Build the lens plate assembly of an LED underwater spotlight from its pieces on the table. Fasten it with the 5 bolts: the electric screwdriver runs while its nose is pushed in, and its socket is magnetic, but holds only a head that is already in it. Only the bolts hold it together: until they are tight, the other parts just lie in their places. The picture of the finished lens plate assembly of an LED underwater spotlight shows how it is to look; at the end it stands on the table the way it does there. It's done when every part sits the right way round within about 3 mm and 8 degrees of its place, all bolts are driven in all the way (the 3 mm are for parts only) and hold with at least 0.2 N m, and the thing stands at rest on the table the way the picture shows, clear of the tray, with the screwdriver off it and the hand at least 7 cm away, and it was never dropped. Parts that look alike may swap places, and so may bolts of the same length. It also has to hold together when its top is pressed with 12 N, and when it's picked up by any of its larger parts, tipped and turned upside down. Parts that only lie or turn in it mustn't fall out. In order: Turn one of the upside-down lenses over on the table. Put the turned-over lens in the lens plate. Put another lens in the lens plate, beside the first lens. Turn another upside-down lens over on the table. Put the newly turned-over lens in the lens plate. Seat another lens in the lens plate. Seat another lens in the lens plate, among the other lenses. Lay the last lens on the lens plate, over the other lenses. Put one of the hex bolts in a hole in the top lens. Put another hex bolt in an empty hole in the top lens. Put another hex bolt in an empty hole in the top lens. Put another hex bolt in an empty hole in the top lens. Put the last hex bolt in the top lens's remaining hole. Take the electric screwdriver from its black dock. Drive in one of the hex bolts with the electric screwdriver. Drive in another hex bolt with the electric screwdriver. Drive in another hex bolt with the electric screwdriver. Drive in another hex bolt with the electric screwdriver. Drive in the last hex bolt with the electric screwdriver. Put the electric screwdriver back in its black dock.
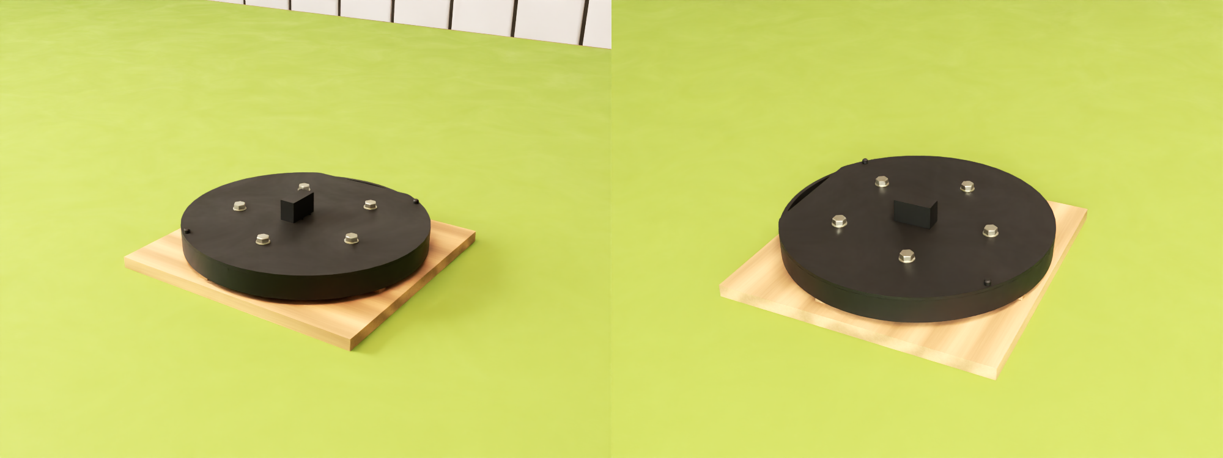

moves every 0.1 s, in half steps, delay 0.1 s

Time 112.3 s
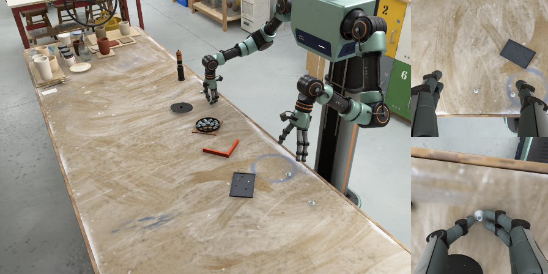C535 R489772735497600504561505421015t500483645i512516646m488515647e564695759 L563712531473593475467516593126t500575645i512426647m488426647e644700562

hold
hold
hold
hold
Rm500500501
hold
hold
hold
hold
Rm500501500
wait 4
Rm500501500
Rm500501501
hold
Ri500500501
Rm500502501
hold
hold
Ri500500499
hold
hold
Rm500502500
hold
hold
Ri500500501
Rt500501501m500500501
Rt500504500i500496500m500496500
Rt500505500i500495500
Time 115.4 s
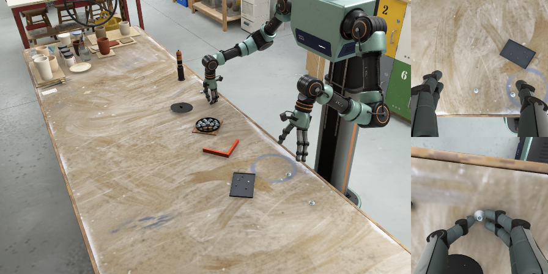C535 R489772735497600504561505421015t500483646i512516646m488516646e564695759 L563712531473593475467516593126t500575645i512426647m488426647e644700562

Rt500505500i500495500m500495500
Rt500500501i500495500m500495500
Rt500499500i500495500m500496500
Ri500494499m500495500
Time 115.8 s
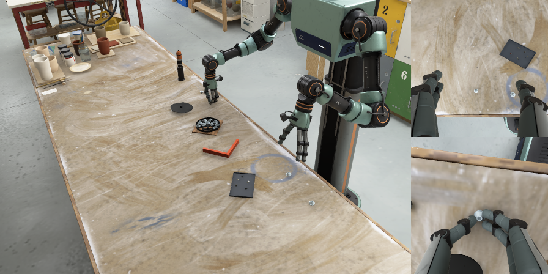C535 R489772735497600504561505421008t500486646i512513647m488511647e564695759 L563712531473593475467516593126t500575645i512426647m488426647e644700562

Ri500494499m500495500
Ri500494499m500495500
Ri500494500
Ri500493499
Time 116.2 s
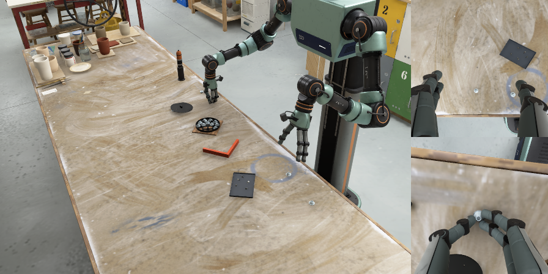C535 R490771735497600504561505421006t500485646i512511647m488505647e564695759 L563712531473593475467516593126t500575645i512426647m488426647e644700562

Rt500504498i500497498m500499499
Ri500497498
Rt500504499m500499500
Rm500499500
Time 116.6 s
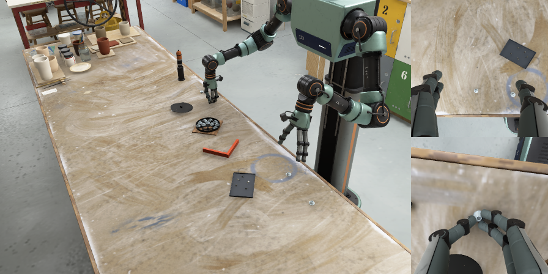C535 R489771735497600504561505421004t500486645i512510647m488504646e564695759 L563712531473593475467516593126t500575645i512426647m488426647e644700562

hold
hold
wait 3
R502498501
R502494501
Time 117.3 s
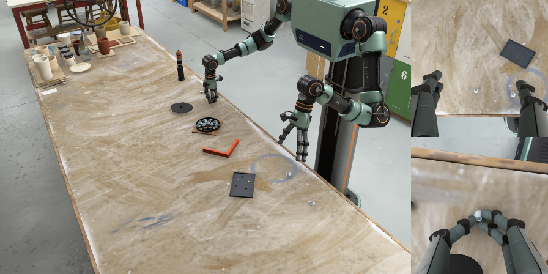C535 R489772735497600504561505421004t500486646i512510647m488504646e564695759 L563712531473593475467516593126t500575645i512426647m488426647e644700562

R502490501
R502478501499500502500i500496499m500498499
R504466501
R503452499497500503500
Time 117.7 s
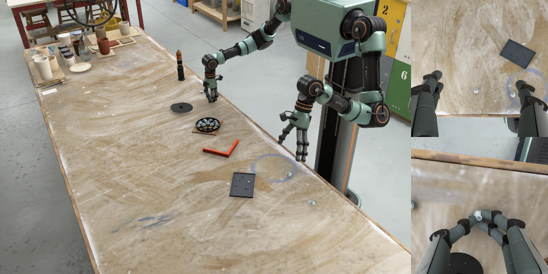C535 R489770735497600504560506421004t500487646i512511647m488504646e564694760 L563712531473593475467516593126t500575645i512426647m488426647e644700562

R501442492492500504500
R497440478491500503500
R494446460490500505500
R490460435490500505500
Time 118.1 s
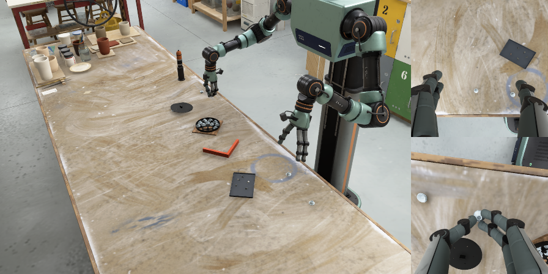C535 R489759733494600501560504420003t500487646i512510647m488504646e563687767 L563712531473593474467516593126t500575645i512426647m488426647e644700562

R484480415490500505500
R481494401489500507500
R477500393489500507500
R478500396489500507500
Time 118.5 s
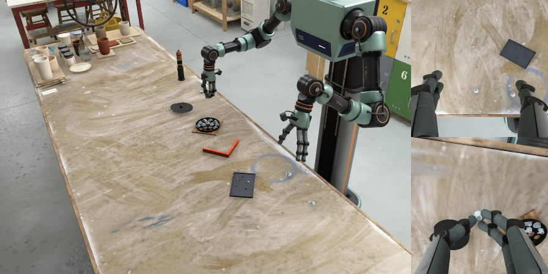C535 R486754717490599493560500420003t500487646i512510647m488504646e561694759 L563712531473593474467516593126t500575645i512426647m488426647e644700562

R481498394489500507500
R481496392489500507500
R481494394489500507500
R481496399489500507500
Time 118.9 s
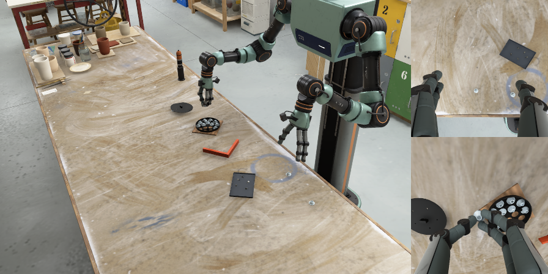C535 R481754694486598486560497420003t500487646i512510647m488504646e560704739 L563712531473593474467516593126t500575645i512426647m488426647e644700562

R481500399489500507500
R485510413489500507500
R489522427489500507500
R492530449490500505500m500499500
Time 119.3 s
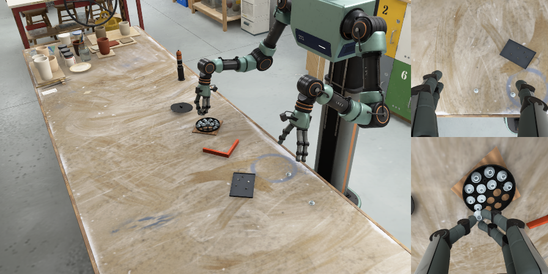C535 R477755674482596478561494421003t500487646i512510647m488504646e559707721 L563712531473593475467516593126t500575645i512426647m488426647e644700562

R494534473492500504500
R499528491495500503500
R503520499
R502508501
